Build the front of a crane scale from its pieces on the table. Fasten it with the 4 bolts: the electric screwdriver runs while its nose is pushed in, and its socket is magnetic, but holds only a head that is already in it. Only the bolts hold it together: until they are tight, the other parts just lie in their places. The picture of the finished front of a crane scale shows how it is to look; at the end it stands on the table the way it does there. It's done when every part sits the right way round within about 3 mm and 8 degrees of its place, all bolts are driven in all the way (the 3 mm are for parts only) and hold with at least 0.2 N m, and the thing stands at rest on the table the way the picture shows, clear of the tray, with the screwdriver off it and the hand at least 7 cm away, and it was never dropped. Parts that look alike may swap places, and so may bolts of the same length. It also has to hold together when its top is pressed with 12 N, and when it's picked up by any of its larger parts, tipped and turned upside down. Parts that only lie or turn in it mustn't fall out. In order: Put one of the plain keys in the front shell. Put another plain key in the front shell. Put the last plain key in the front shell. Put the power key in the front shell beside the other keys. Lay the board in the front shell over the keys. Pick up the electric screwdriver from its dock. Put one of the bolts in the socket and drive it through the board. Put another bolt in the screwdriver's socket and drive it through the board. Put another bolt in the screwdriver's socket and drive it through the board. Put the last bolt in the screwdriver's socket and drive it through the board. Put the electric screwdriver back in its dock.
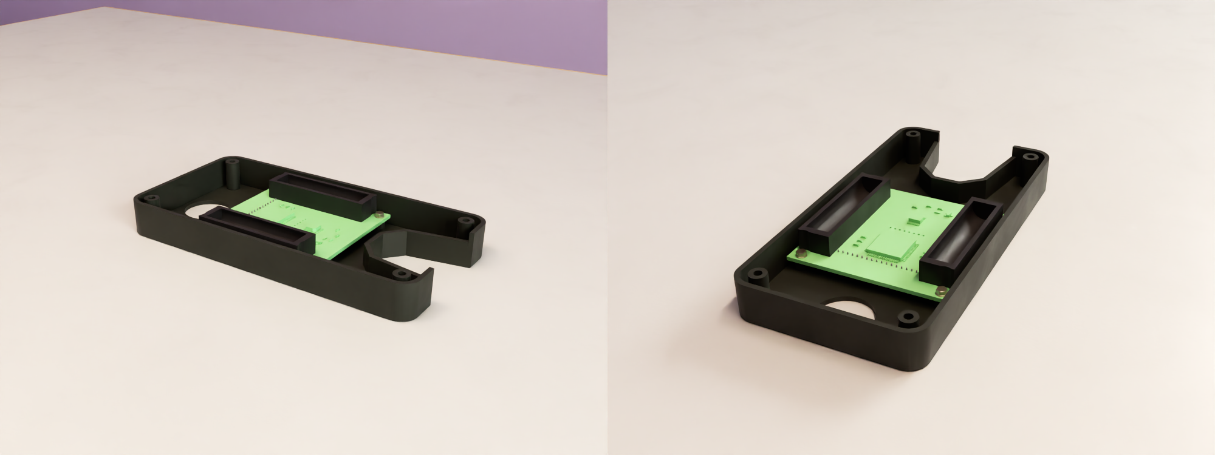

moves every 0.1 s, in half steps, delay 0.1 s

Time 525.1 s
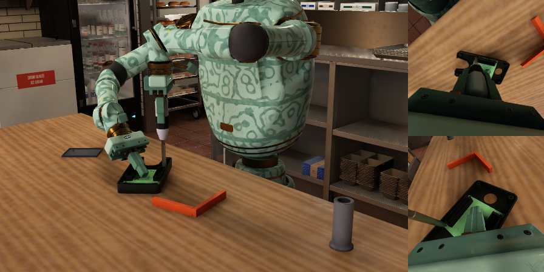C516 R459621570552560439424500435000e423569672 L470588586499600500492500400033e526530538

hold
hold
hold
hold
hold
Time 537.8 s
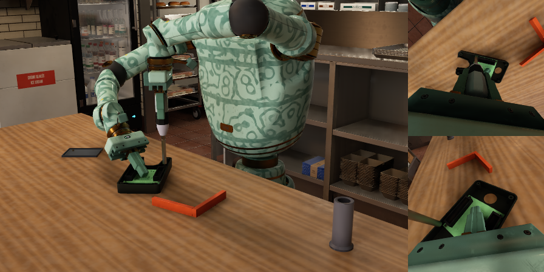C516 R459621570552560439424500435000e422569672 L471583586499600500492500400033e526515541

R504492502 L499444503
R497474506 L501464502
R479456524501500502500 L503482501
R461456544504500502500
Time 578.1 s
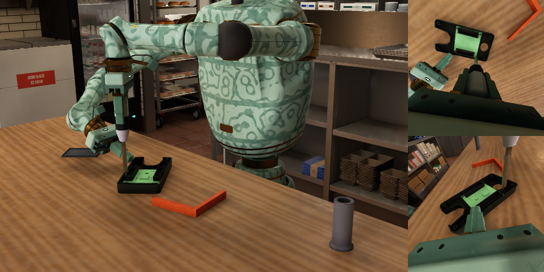C516 R447616589573544448443500418000e419569685 L446582564499600500492500400033e517529544

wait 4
R503500501 L500500500
R505500501 L500506500
R505502501 L500512500
R503506501 L500514500
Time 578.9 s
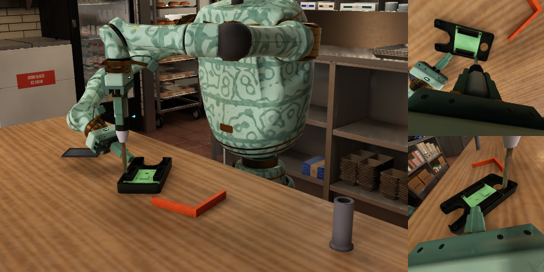C516 R447617589573544448443500418000e419569685 L446583564499600500492500400033e517530544

R501508502 L501512502
R500506500 L501510502
R500504500 L502506503
R501506502 L500504504
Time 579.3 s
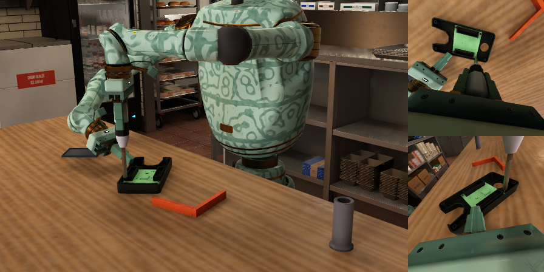C516 R447618589573544448443500418000e419570685 L446586564499600500492500400033e517532544

R499508503 L501502506
R500510504503500501500 L503500505
L505498504
L506496503
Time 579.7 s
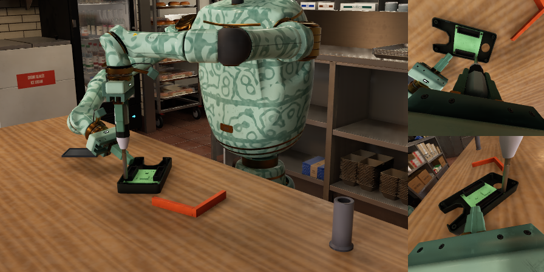C516 R447618589574544448443500418000e420570684 L446587565499600500492500400033e517533544

hold
hold
L498498504
L495498503
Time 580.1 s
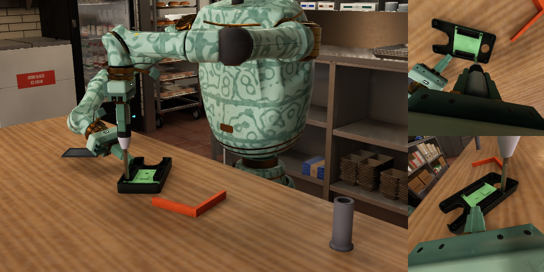C516 R447618589574544448443500418000e420570684 L447587565499600499492499400033e517532544

hold
hold
R501510502 L500498500
L501500497
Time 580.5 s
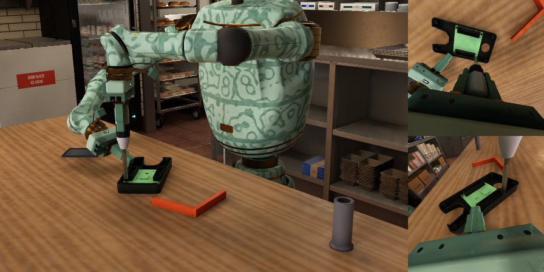C516 R447618589574544448443500418000e420570684 L446587565499600499492499400033e517532544

hold
hold
hold
hold
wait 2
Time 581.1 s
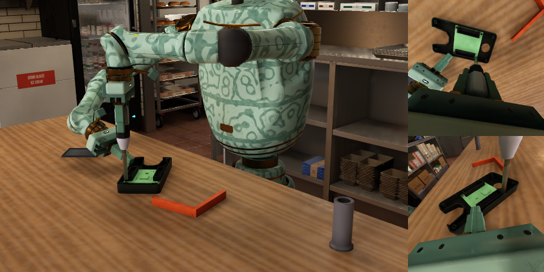C516 R447618589574544448443500418000e420570684 L446588565499600500492500400033e517533544

hold
hold
hold
hold
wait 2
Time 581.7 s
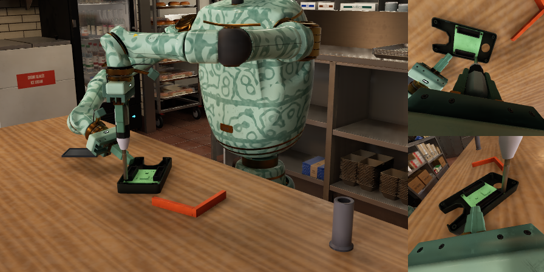C516 R447618589574544448443500418000e420570684 L446588565499600500492500400033e517533544

hold
hold
hold
hold
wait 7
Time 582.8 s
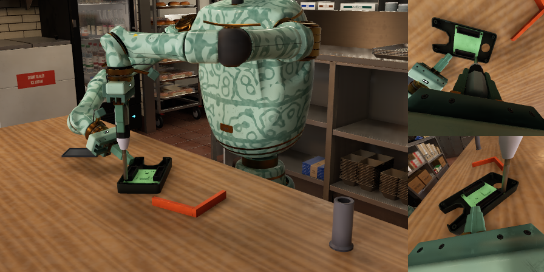C516 R447618589574544448443500418000e420570684 L446588565499600500492500400033e517533544

hold
hold
hold
hold
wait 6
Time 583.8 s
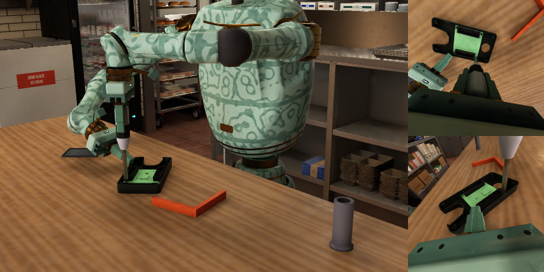C516 R447618589574544448443500418000e420570684 L446588565499600500492500400033e517533544

hold
hold
hold
hold
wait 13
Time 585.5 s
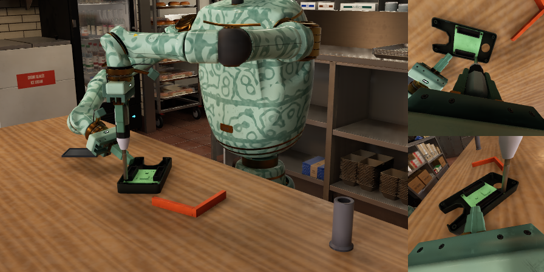C516 R447618589574544448443500418000e420570684 L446588565499600500492500400033e517533544

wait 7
L500504500
L500510500
L500512500
L502512499
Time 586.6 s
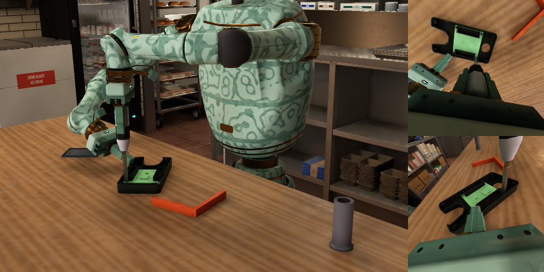C516 R447618589574544448443500418000e420570684 L446589565499600500492500400033e517534544

L500512500
hold
L500508500
L502510499
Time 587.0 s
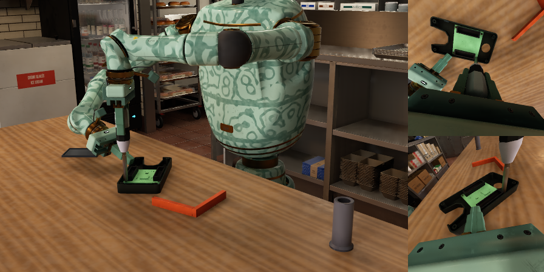C516 R447618589574544448443500418000e420570684 L446589565499600500492499400033e517534544

hold
hold
L500512500
hold
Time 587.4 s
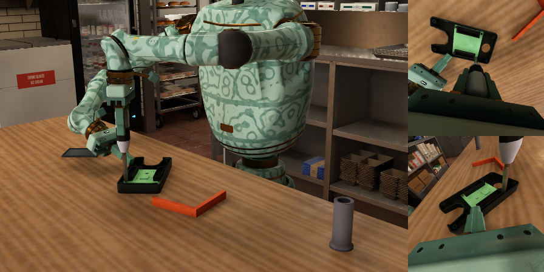C516 R448618589574544448443500418000e420570684 L446590565498600500492500400033e517534544

hold
hold
hold
hold
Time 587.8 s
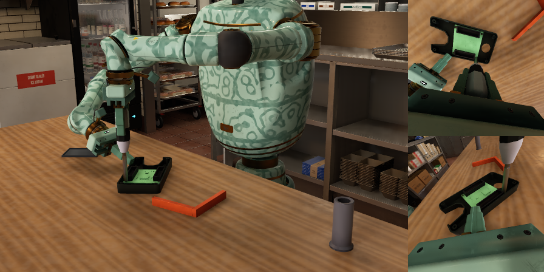C516 R448618589574544449443500418000e420570684 L446590565498600499492499400033e517534544

hold
L502512499
hold
hold
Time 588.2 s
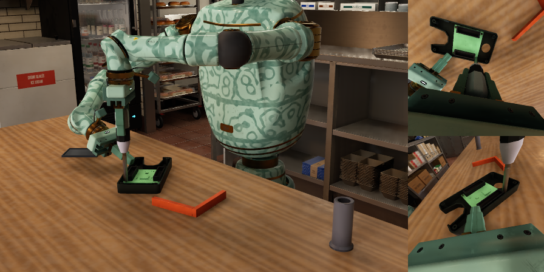C516 R448618589574544449443500418000e420570684 L446590565498600499492499400033e517534544

hold
L500512500
hold
hold
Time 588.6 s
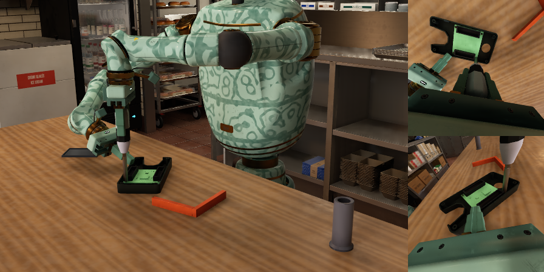C516 R448618589574544449443500418000e420570684 L446590565498600500492499400033e517535544

hold
hold
hold
L500512500
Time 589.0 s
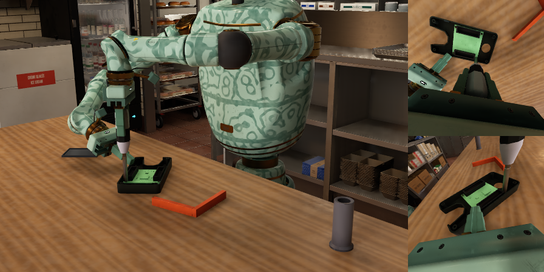C516 R448618589574544449443500418000e420570684 L446590565498600499492499400033e517535544

hold
hold
L502512499
hold
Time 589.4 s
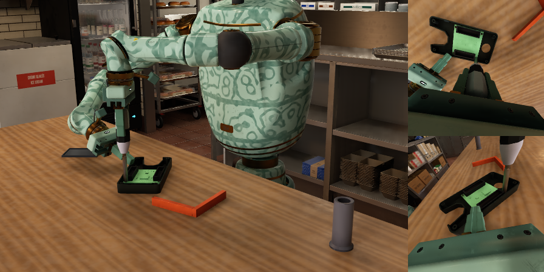C516 R448618589574544449443500418000e420570684 L446590565499600499492499400033e517535544

hold
L500512500
hold
hold
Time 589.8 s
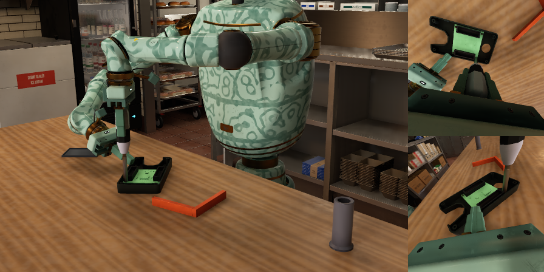C516 R448618589574544449443500418000e420570684 L446590565498600500492500400033e517535544

hold
hold
hold
hold
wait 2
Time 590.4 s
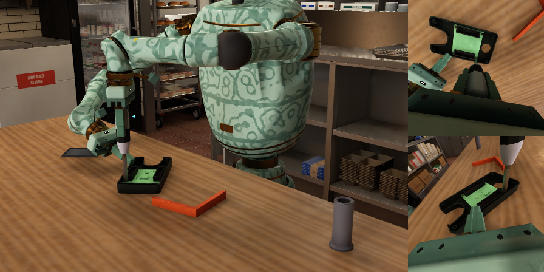C516 R448618589574544449443500418000e420570684 L446590565498600499492499400033e517535544

hold
hold
hold
hold
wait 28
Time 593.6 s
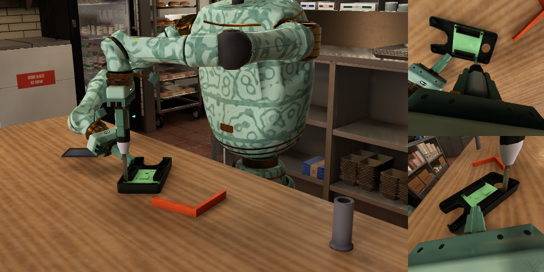C516 R448618589574544449443500418000e420570684 L446590565498600499492499400033e517535544

hold
hold
hold
hold
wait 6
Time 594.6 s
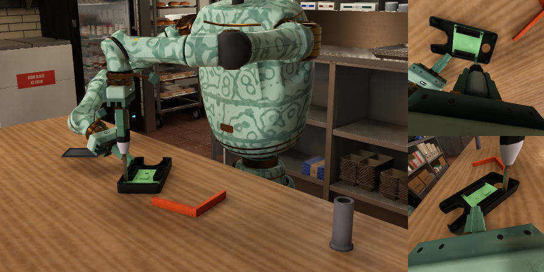C516 R448618589574544449443500418000e420570684 L446590565498600499492499400033e517535544

hold
hold
hold
hold
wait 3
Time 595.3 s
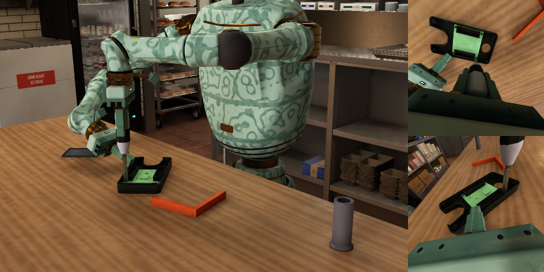C516 R448618589574544449443500418000e420570684 L446590565498600499492499400033e517535544

hold
hold
hold
hold
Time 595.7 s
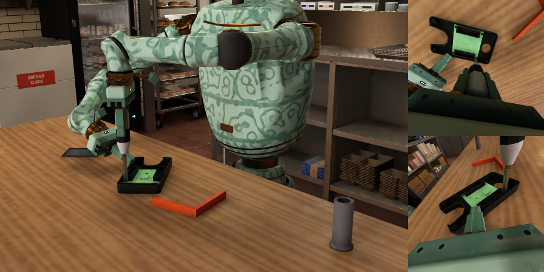C516 R448618589574544449443500418000e420570684 L446590565498600499492499400033e517535544

hold
hold
hold
hold
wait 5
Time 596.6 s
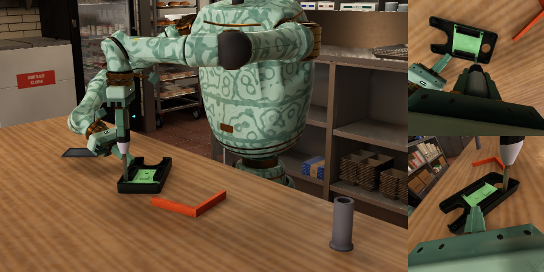C516 R448618589574544449443500418000e420570684 L446590565498600499492499400033e517535544

hold
hold
hold
hold
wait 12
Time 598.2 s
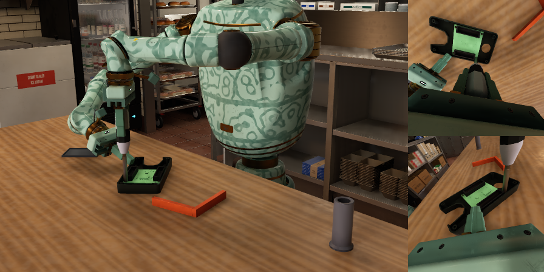C516 R448618589574544449443500418000e420570684 L446590565498600499492499400033e517535544

hold
hold
hold
hold
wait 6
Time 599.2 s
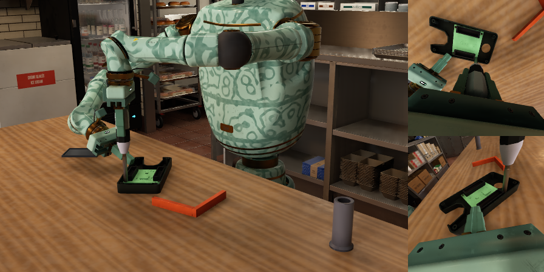C516 R448618589574544449443500418000e420570684 L446590565498600499492499400033e517535544

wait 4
L502506499
L502498499
L502490499
L502486499
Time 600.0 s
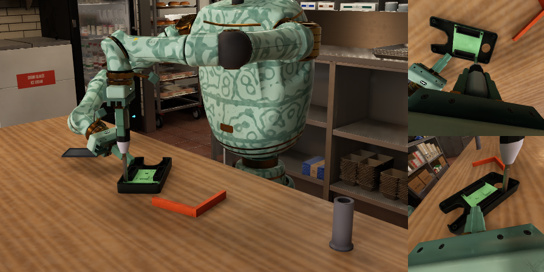C516 R448618589574544449443500418000e420570684 L446590565498600500492500400033e517534544

L501470502
L501450502
L503430501
L509412495
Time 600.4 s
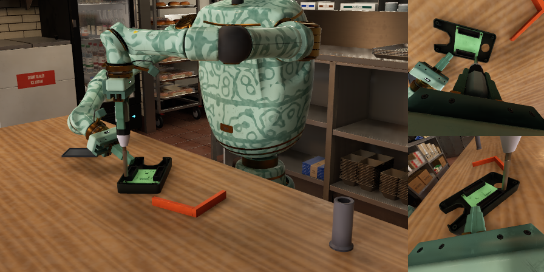C516 R448618589574544449443500418000e420570684 L447584565499600500492500400033e517531544

R498498501 L532416479
R498484504 L555434460
R486464511 L574458445
R471450522 L584474438
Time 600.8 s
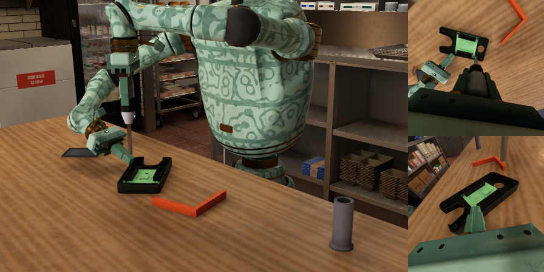C516 R447617589574544449443500418000e419569685 L453568561498600500492499400033e523521541

R456448535 L586486437
R446450546 L585490440
R444458554 L585488443
R446466558 L586488445
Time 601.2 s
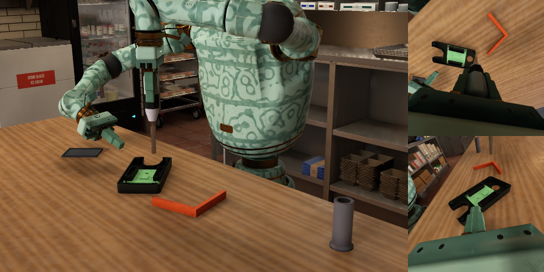C516 R439607596573545449442500418000e416563692 L470564548498600500492500400033e541519532

R460476550 L586490445
R474484534 L585490440
R487492517 L586490437
L586490437
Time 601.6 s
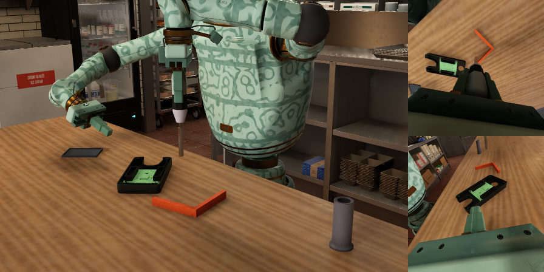C516 R429601606573545449442500418000e414559700 L488562535498600500492500400033e560520527

L587490439
L585488440
L587488439
L587490439
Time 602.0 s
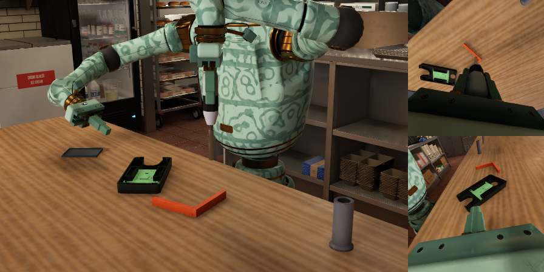C516 R429601607573545449443500418000e414559700 L506560522498600500492500400033e577522527

L589492438
L591492437
L590492440
L590492444
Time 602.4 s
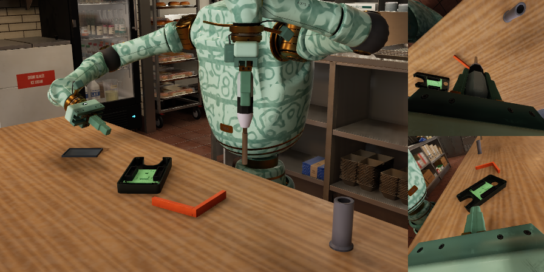C516 R429601607573545449443500418000e414559700 L524559509499600500492500400033e591526530

L589490443
L588490441
L587490439
L588486436
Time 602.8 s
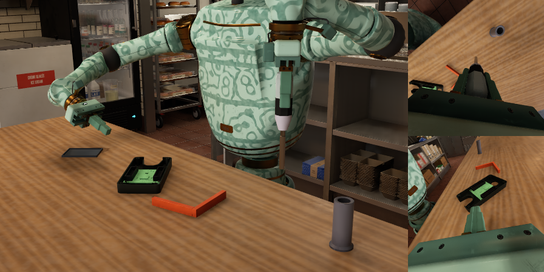C516 R429601607573545449443500418000e414559700 L543557497499600500492500400033e601529533

L586484437
L583484437
L571500447
L555522463
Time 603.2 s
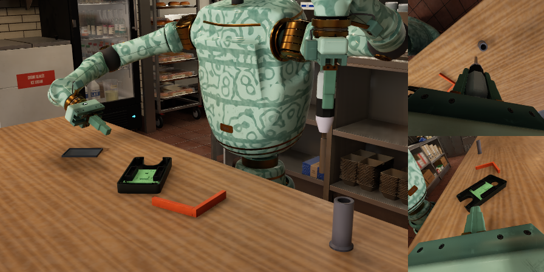C516 R429601607573545449443500418000e414559700 L561555484499600501492500400033e604529534

L533534481
L516534495
L505522501
hold
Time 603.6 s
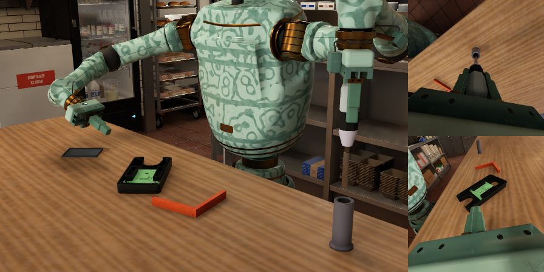C516 R429601607573545449443500418000e414559700 L568561478499600500492500400033e606531535

hold
L501498502
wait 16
L501498502
L501510502
L501526502
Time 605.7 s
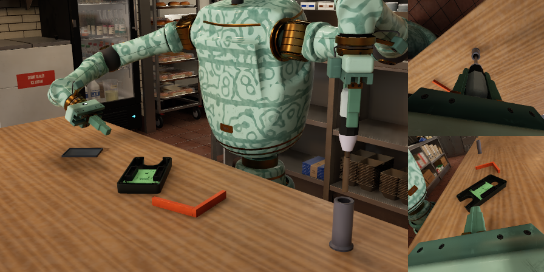C516 R429601607573545449443500418000e414559700 L568563478499600500492500400033e607532536

L500542500
L500554500
L500562500
L501562502
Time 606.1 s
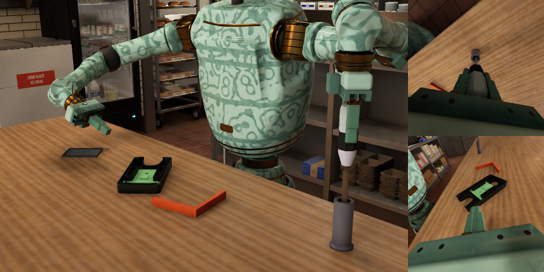C516 R429601607573545449443500418000e414559700 L568572478499600500492500400033e608534537

L501554502
L501548502
L499536503
L499528503
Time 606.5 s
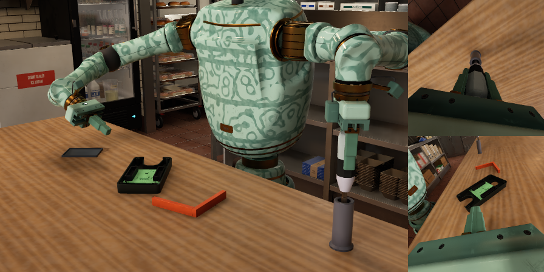C516 R429601607573545449443500418000e414559700 L568584478499600500492500400033e610536538

L501520502
L501512502
L501508502
L503506501
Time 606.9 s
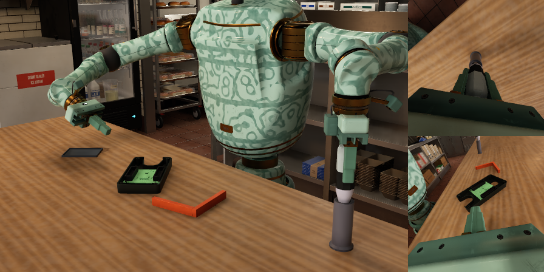C516 R429601607573545449443500418000e414559700 L568590478499600500492500400033e610536538

hold
L502498499500498500500
hold
hold
